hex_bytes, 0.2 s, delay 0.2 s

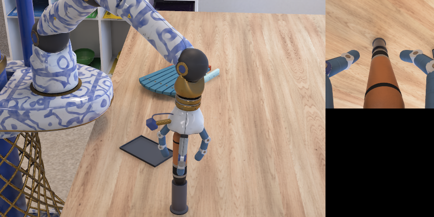R 46 747 1104, -8 100 -1, 8 1 100, 76, tips 0 -46 147, 40 23 146, -39 23 147. Base. Camera 903, 0 48 88, 100 0 0

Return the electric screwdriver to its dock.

81E7FB682800800800769800800800800800800800800800800800800
